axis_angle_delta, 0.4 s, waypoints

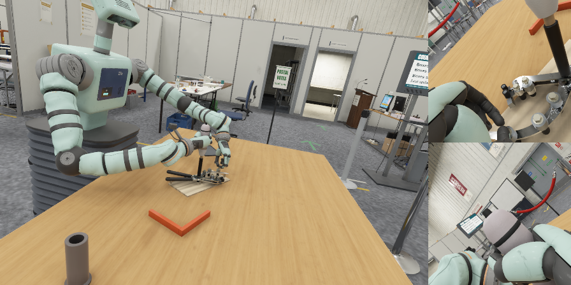R 549 -50 192, -10 99 10, 99 9 8, 0, tips 31 55 86, 16 28 62, 4 28 61. L 614 -11 44, -16 -16 -97, -71 70 0, 0, tips 15 -32 91, 15 -48 92, 5 -36 62. Base. Camera 739 -945 449, -16 94 -30, 97 21 14

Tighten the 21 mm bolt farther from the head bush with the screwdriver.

right position: 0.0 0.0 -0.3; rotation: 0.94 0.32 -0.06 0.4; thumb: -0.2 0.8 -0.4; index: 0.2 0.8 -1.9; middle: 0.0 1.2 -1.5
left position: 0.0 0.0 0.0; gripper: 0.1; thumb: 0.0 0.0 -0.1; index: 0.0 0.0 0.0; middle: 0.0 0.0 0.0
base: 0.0 0.0 0.0
